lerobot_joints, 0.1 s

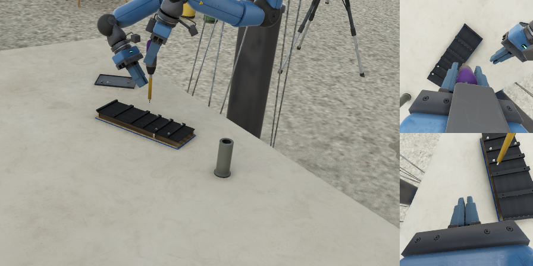R joints -11 8 67 41 -86 70, 400 -8 79, -25 61 -75, 92 40 1, 7. L joints -11 -5 115 10 -92 -27, 449 106 215, 26 -22 -94, -64 -77 0, 37. Torso joints 816. Base. Camera 1222 1280 735, -57 -67 -48, -79 61 9
{"right_j1.pos": -10.7, "right_j2.pos": 8.0, "right_j3.pos": 66.9, "right_j4.pos": 40.7, "right_j5.pos": -86.5, "right_j6.pos": 70.2, "right_grip.pos": 7, "left_j1.pos": -11.1, "left_j2.pos": -5.3, "left_j3.pos": 114.7, "left_j4.pos": 9.6, "left_j5.pos": -91.8, "left_j6.pos": -27.3, "left_grip.pos": 40, "t1.pos": 816.0, "forward.pos": 0.0, "left.pos": 0.0, "turn_left.pos": 0.0}

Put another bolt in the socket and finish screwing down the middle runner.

{"right_j1.pos": -14.5, "right_j2.pos": 9.8, "right_j3.pos": 69.0, "right_j4.pos": 27.6, "right_j5.pos": -91.8, "right_j6.pos": 63.6, "right_grip.pos": 18, "left_j1.pos": -5.4, "left_j2.pos": -2.2, "left_j3.pos": 110.4, "left_j4.pos": 9.8, "left_j5.pos": -90.3, "left_j6.pos": -28.6, "left_grip.pos": 29, "t1.pos": 816.1, "forward.pos": 0.0, "left.pos": 0.1, "turn_left.pos": 0.0}
